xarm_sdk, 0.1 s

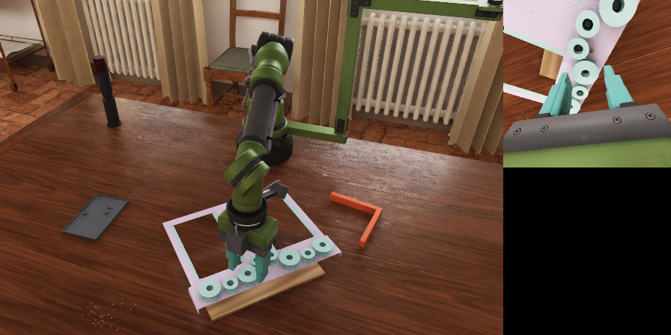R 528 153 862, 0 -1 -100, 17 99 -1, 49. Camera 1028 359 1478, -76 -30 -58, -35 93 -1
arm.set_servo_cartesian([528.0, 153.1, 862.3, -179.5, 0.2, 170.5])
arm.set_gripper_position(439)

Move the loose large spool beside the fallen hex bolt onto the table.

arm.set_servo_cartesian([528.0, 153.0, 861.3, -179.5, 0.3, 170.5])
